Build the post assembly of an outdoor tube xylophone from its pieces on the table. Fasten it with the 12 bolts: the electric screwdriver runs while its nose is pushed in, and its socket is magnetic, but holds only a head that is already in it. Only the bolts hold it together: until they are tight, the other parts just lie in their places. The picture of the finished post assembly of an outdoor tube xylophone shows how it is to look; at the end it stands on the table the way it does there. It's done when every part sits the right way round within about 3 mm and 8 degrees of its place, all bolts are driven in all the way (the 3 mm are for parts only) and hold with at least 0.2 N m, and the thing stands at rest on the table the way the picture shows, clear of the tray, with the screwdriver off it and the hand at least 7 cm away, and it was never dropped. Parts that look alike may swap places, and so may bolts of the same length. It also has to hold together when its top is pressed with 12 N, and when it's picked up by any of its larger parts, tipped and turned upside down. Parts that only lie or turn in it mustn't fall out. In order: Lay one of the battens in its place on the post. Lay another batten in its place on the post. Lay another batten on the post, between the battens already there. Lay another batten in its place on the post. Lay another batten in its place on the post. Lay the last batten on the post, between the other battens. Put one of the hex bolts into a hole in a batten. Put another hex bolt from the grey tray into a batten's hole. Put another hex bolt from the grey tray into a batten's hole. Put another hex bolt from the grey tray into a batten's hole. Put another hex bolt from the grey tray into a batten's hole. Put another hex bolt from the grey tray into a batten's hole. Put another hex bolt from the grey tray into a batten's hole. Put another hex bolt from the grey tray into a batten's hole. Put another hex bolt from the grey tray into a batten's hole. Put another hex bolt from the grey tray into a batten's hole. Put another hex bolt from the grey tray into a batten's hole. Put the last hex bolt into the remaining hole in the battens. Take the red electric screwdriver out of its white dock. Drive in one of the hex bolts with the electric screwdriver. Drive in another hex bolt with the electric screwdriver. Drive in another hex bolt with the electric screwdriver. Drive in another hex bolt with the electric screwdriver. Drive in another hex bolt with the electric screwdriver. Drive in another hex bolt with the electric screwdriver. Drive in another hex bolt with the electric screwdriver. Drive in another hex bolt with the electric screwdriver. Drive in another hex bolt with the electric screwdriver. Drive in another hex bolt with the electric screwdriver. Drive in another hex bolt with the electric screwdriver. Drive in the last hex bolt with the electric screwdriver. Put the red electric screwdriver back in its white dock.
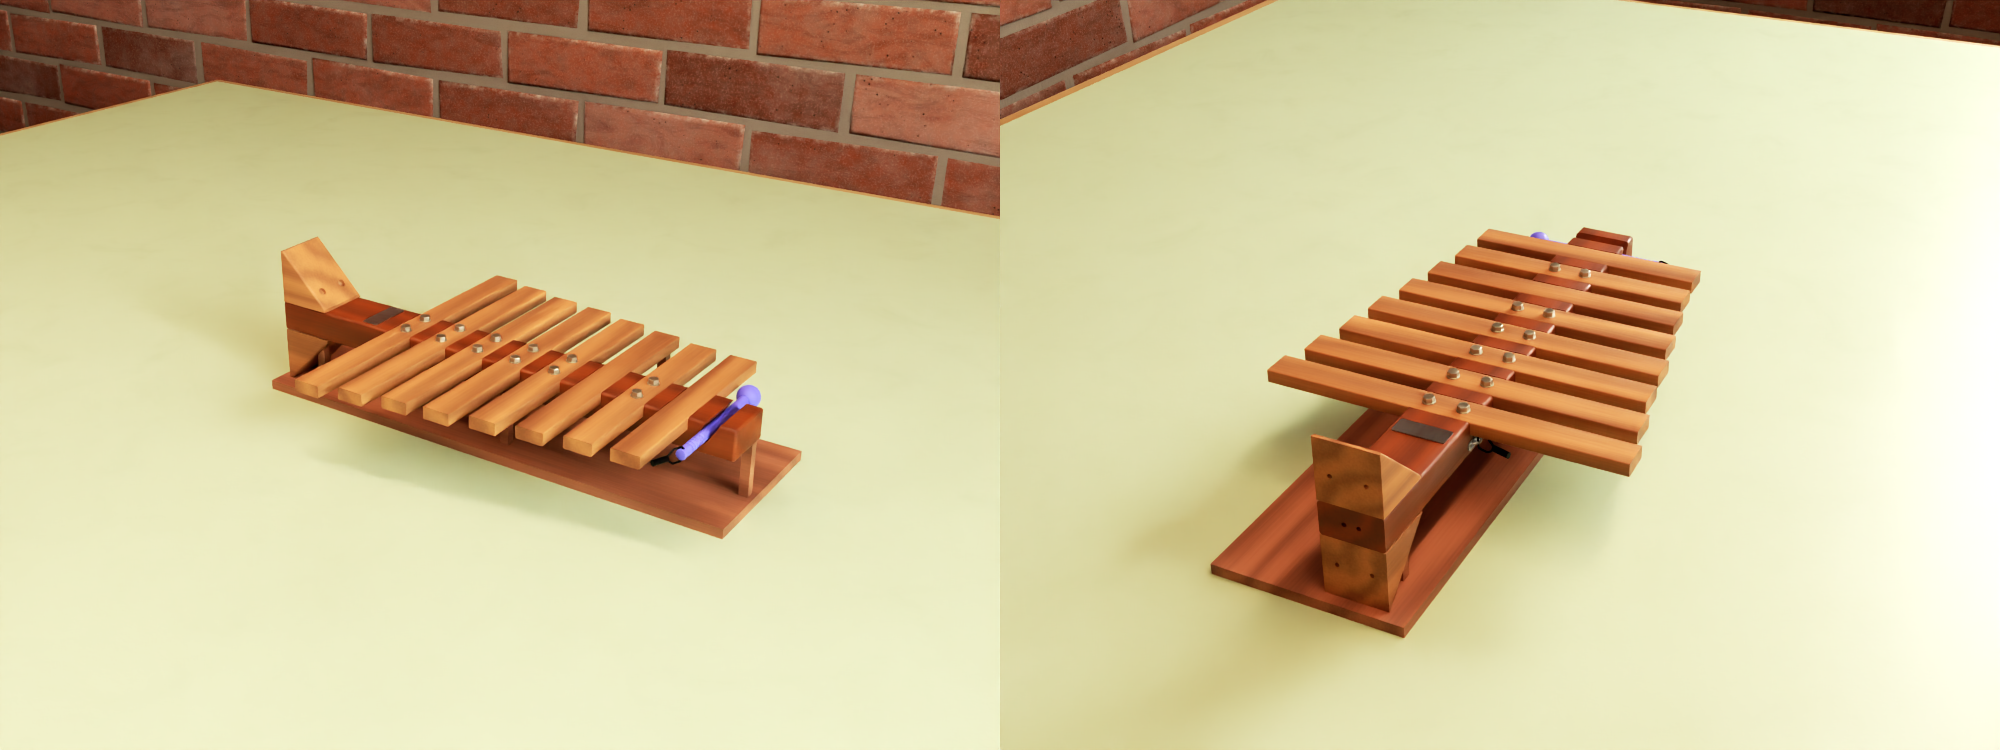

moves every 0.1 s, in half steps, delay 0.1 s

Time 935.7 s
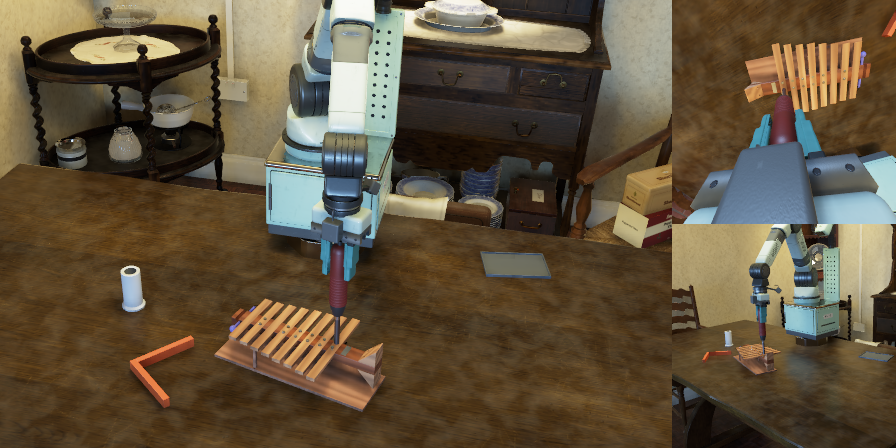C531 R514713560500600497410501544032e515601623

R499506503
hold
hold
hold
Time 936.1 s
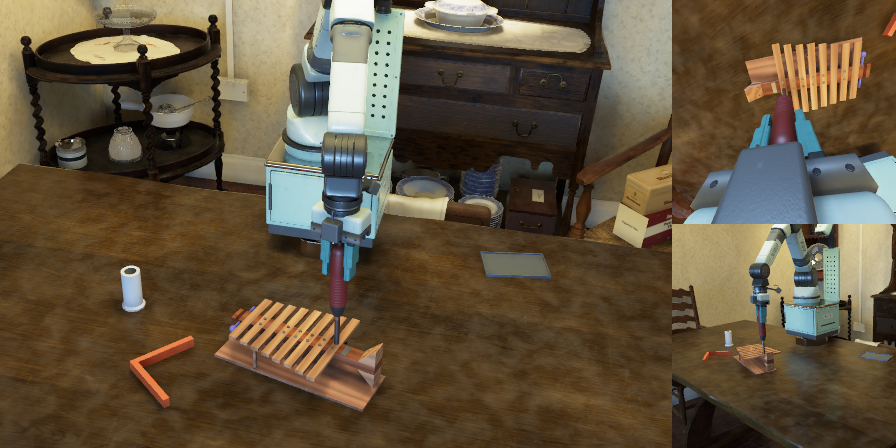C531 R514713560500600497410501544032e515601623

hold
hold
R501506502
hold
